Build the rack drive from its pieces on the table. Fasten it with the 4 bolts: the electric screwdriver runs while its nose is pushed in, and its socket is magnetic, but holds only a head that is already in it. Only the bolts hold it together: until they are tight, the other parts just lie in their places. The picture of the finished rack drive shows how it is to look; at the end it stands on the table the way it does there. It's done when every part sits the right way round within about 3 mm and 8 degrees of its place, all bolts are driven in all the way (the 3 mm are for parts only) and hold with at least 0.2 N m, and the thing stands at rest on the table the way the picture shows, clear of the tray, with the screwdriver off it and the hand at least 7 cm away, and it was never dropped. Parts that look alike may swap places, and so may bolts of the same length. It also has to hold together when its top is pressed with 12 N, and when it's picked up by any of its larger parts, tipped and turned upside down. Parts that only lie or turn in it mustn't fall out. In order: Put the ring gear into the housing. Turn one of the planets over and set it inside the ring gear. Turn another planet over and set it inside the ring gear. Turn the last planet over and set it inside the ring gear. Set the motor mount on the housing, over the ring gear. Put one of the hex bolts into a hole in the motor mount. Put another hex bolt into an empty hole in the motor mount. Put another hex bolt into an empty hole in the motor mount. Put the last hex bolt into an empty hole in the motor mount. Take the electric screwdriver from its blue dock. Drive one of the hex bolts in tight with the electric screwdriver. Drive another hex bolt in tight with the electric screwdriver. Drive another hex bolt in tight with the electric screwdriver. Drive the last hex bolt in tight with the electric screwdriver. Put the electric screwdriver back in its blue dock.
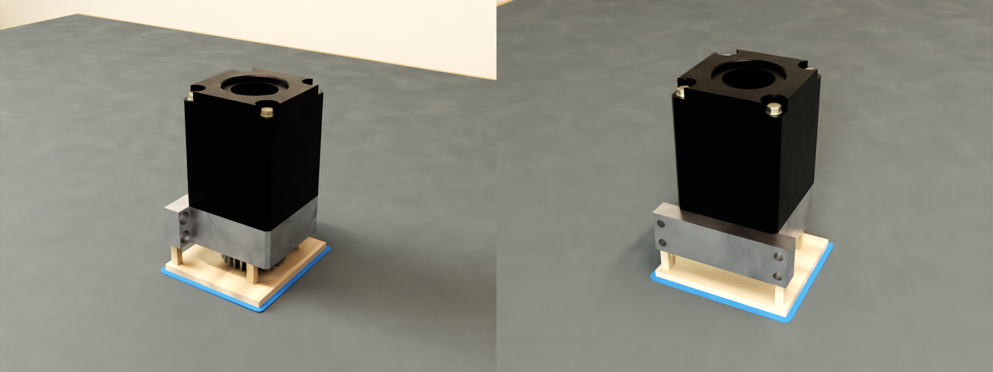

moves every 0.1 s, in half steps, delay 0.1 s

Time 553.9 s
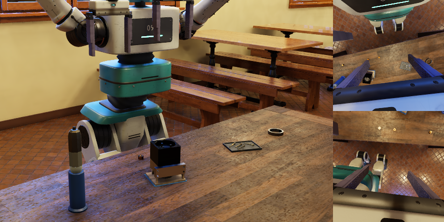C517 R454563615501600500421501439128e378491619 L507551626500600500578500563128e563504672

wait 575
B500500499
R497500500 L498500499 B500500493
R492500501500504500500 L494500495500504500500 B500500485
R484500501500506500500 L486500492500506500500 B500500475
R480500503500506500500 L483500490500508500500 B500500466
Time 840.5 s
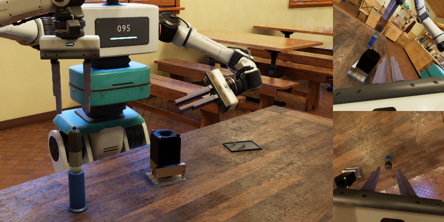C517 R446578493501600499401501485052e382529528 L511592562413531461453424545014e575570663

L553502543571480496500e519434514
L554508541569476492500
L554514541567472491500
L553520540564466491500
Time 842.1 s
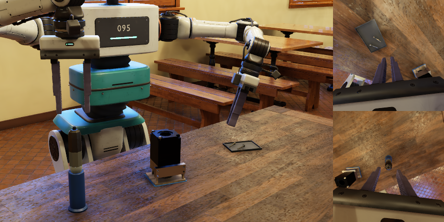C517 R446577493501600499401501485052e382529528 L557619593475596490517494402014e579548676

L551546536521434476500e500496507
L548550533518438476500
L540552527514446481500
L524546518510464487500
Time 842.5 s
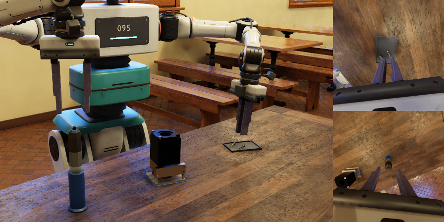C517 R446578493501600499401501485052e382529528 L568630600496600497560500420014e578548677

L513534510505482494500
L506518502
hold
hold
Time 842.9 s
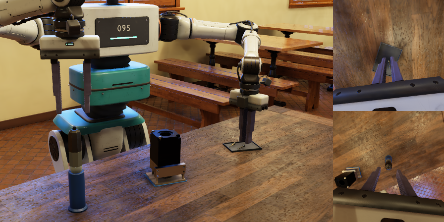C517 R446578493501600499401501485052e382529528 L571637602500600500570500428014e578550676

hold
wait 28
L500504500
L497510500
L497512500
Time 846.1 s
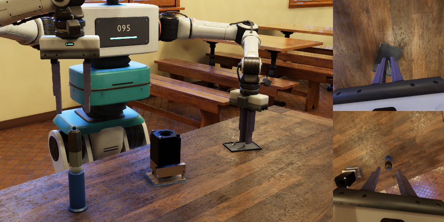C517 R446578493501600499401501485052e382529528 L571637602500600500569500428014e578550676

L500512500
L502510501
L500510500
hold
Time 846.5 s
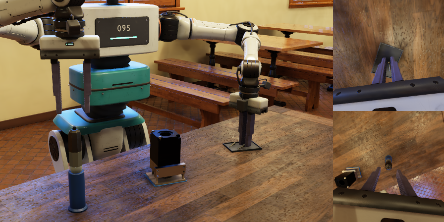C517 R446578493501600499401501485052e382529528 L571640602500600500569500428014e578551675

L500504500
hold
L500500500
hold
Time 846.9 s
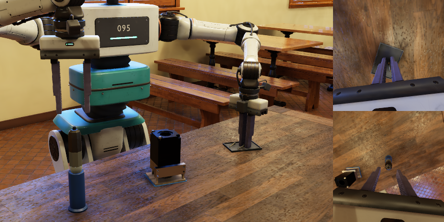C517 R446578493501600499401501485052e382529528 L571640602500600500569500428014e578551675

hold
hold
hold
L500498500
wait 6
L500500500500500500486
hold
hold
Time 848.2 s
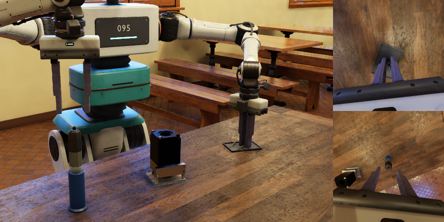C517 R446578493501600499401501485052e382529528 L571640602500600500569500428013e578551675

hold
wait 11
L500498500
L500484500
L498468499500504500500
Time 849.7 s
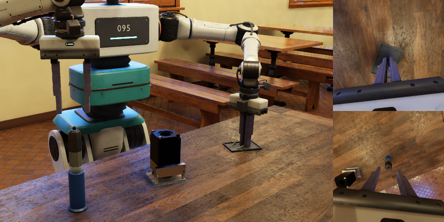C517 R446578493501600499401501485052e382529528 L571639602500600500569500428008e578551676

L488454489497518508500
L478446479495534516500
L468452469493550522500
L459466462491560526500
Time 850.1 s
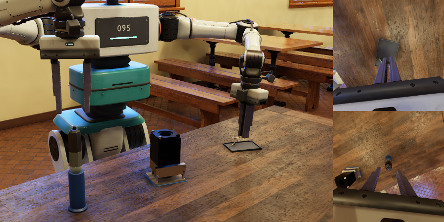C517 R446577493501600499401501485052e382529528 L566628598489599498550503413008e579549675

L456476459487562528500e502498467
L457480460482562527500
L460478460478560526500
L459478462474560525500
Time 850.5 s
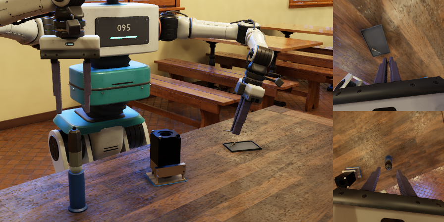C517 R446578493501600499401501485052e382528528 L556623590468595497505498400008e579549668

L458478459469558524500
L458478459465556524500
L460478460462556524500
L461476458460554523500
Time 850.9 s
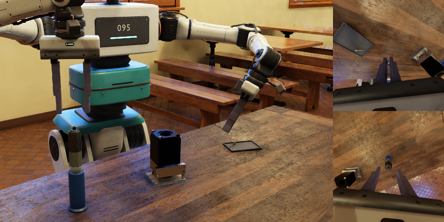C517 R446578493501600499401501485052e382528528 L546618582449585492466471411008e578553662

L461476458457550520500
L461476458451546518500
L461474458448544519500
L461474458447542517500
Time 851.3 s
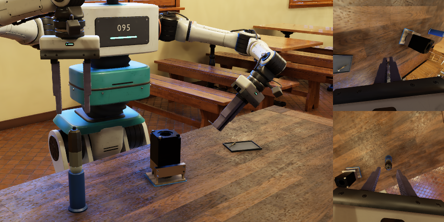C517 R446577493501600499401501485052e382528528 L538612573433573486445438444008e577558657

L463476457444538515500
L463474457439534514500
L464472458436530512500
L465474456436528509500
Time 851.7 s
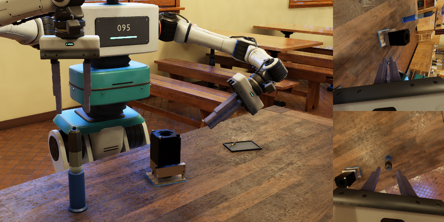C517 R446578493501600499401501485052e382528528 L529606564420556477444418492008e574565653

L464474455435524506500
L464474455434520505500
L465474456432516501500
L465474456431512498500e486532495
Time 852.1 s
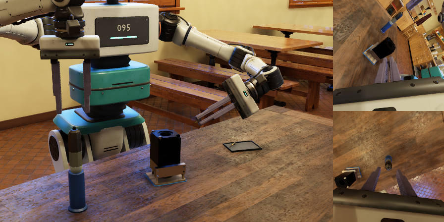C517 R446578493501600499401501485052e382528528 L522601555414539467450424541008e571573651

L465474456430508497500
L467474455429504494500
L468474456430500490500
L467474458432498487500
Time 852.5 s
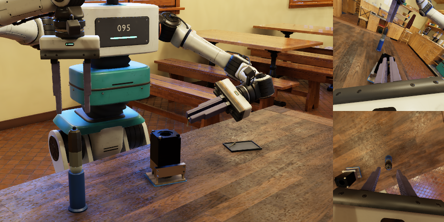C517 R446578493501600499401501485052e382528528 L514596545414522454449458576008e567581650

L470482460438496486500
L475492464445494486500
L482506477462494491500
L490518487479496494500
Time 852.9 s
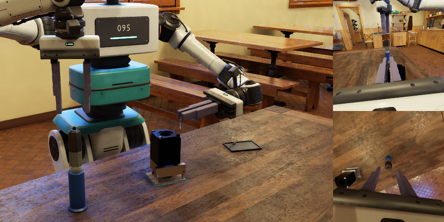C517 R446578493501600499401501485052e382528528 L509594537417509445445495583008e561590649

L496516495
hold
hold
L500500500500502500500
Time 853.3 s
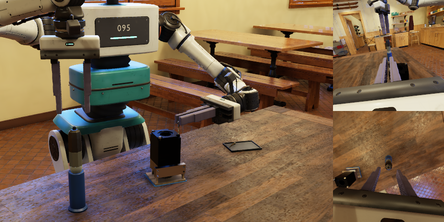C517 R446578493501600499401501485052e382528528 L508596537417508444444499583008e560591649

L500500500
hold
hold
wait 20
L500504500
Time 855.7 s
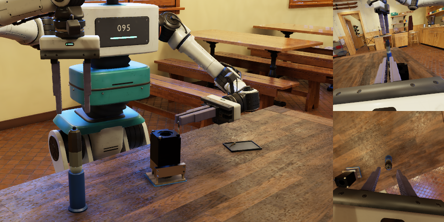C517 R446578493501600499401501485052e382528528 L508596537417508445445499583008e560591648

L500508500
L500510500
L500510500
L500508500
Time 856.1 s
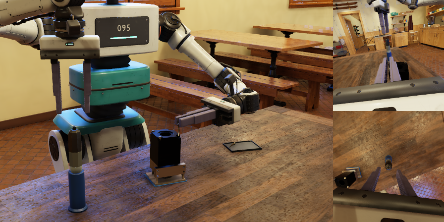C517 R446578493501600499401501485052e382528528 L508598537417508445445499583008e559592648

L500506500
hold
L498504499
hold
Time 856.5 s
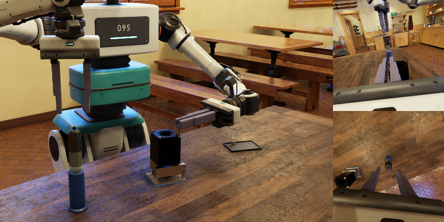C517 R446578493501600499401501485052e382528528 L508599537417508445445499583008e559592648

L498502499
hold
L501500498
L502500501
hold
L500500503
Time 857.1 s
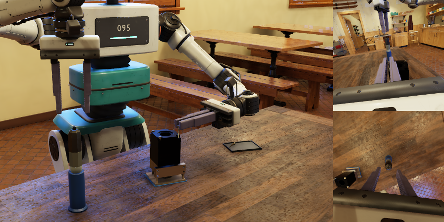C517 R446578493501600499401501485052e382528528 L508599537417508445445499583008e559592648

L499500502
hold
L498502499
hold
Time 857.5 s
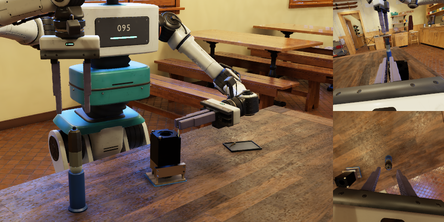C517 R446578493501600499401501485052e382528528 L508600537417508445445499583008e559593648

L500502500
hold
L500502500499500502500
hold
hold
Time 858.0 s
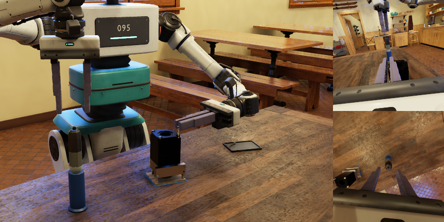C517 R446578493501600499401501485052e382528528 L508600537417508445445499583008e558593648

L500500500
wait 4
L500504500
L500510500
L500514500
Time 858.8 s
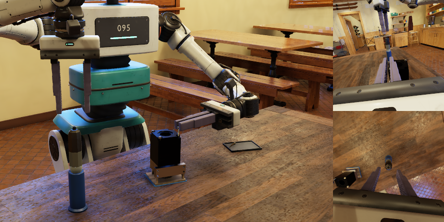C517 R446578493501600499401501485052e382528528 L508601537417507445445499583008e558593648

L500514500
L500512500
L500510500
L500506500
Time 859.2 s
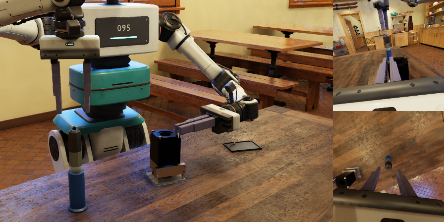C517 R446578493501600499401501485052e382528528 L508604537417507445445499583008e557594648

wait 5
L500500500500500500515
L500500500500500500510
hold
hold
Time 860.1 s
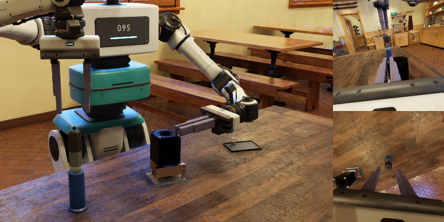C517 R446578493501600499401501485052e382528528 L508604537417508445445499583008e557594648

hold
hold
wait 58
L500492500
L502478501504500501500
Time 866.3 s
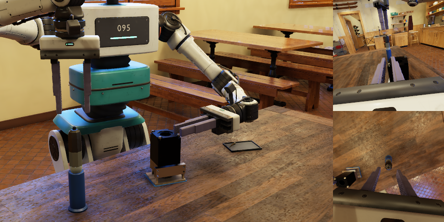C517 R446578493501600499401501485052e382528528 L508604537417508445445499583018e557594648

L507474510519502504496
L515482526540504510500
L523496540556504512500
L529510544565502514500
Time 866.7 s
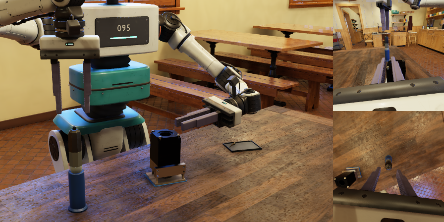C517 R446578493501600499401501485052e382528528 L510599541416515449446479582014e564587650

L528520546570500513500
L528524546573496510500
L528524546571492506500
L528524546569488505500
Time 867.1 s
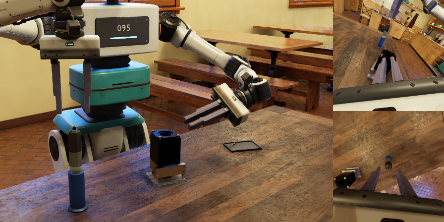C517 R446578493501600499401501485052e382528528 L517603551415533459448437558014e570577653

L529524544570484503500e523452510
L531524546570480500500
L531522546568478496500
L532522544566472495500
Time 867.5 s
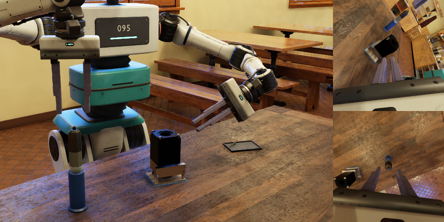C517 R446578493501600499401501485052e382529528 L523608561419551470444418511014e574568655

L533524542565468494500
L532524544563468493500
L531522546560464490500
L533522545558458486500
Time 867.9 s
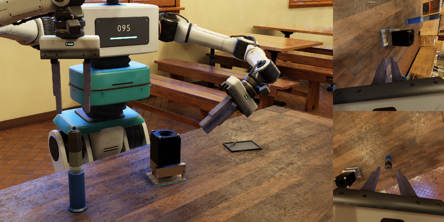C517 R446578493501600499401501485052e382529528 L530613570429567480444428459014e577560658

L533522545556456485500
L533520545554456485500
L533520545550452483500
L535520544547448481500
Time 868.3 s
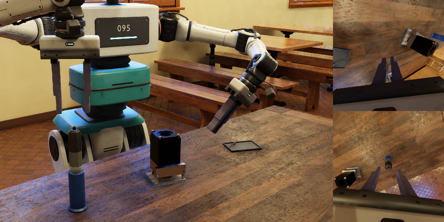C517 R446578493501600499401501485052e382529528 L538617579443581489458460419014e578554662

L533520545544448481500
L533520545543446480500
L535520544540444477500
L535520544535442476500
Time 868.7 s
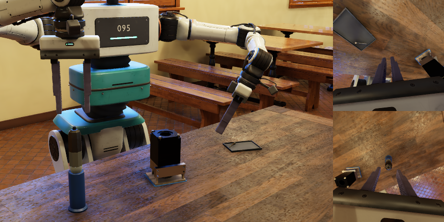C517 R446578493501600499401501485052e382529528 L546622588459591497493494400014e579550666

L535520544531440476500
L535518544529440474500
L535518544528440473500e502484511
L535518544523438472500
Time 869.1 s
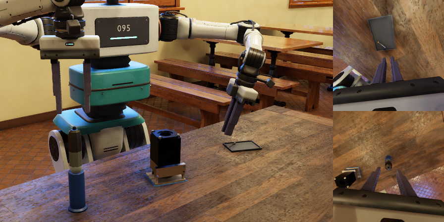C517 R446578493501600499401501485052e382529528 L554627597477597504538513408014e579548670

L535520544519440472500
L532524541518444473500
L524528531513456480500
L514530518508474489500
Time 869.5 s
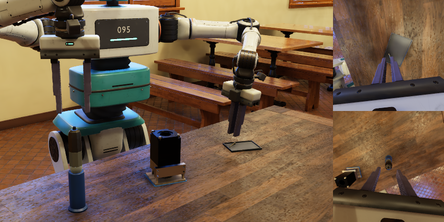C517 R446577493501600499401501485052e382529528 L562632606494599511575512435014e579548672

L507524508504488495500
L503512502
hold
L500500500
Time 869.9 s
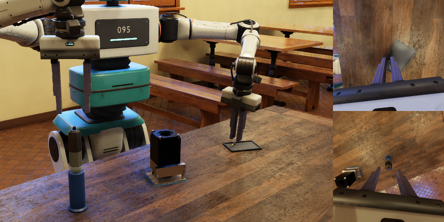C517 R446578493501600499401501485052e382529528 L563636608496599513581511442014e579549672

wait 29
L500502500
L500508500501498498500
L498512499
L498514499
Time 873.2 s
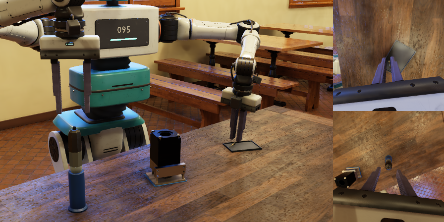C517 R446578493501600499401501485052e382529528 L563637608497599513581510443014e579549671

L500512500
L500510500
L499508502
hold
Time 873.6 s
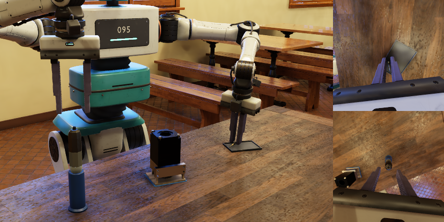C517 R446578493501600499401501485052e382529528 L563639608497599514581510443014e579550670

hold
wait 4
L501500498500500500486
hold
L500500500
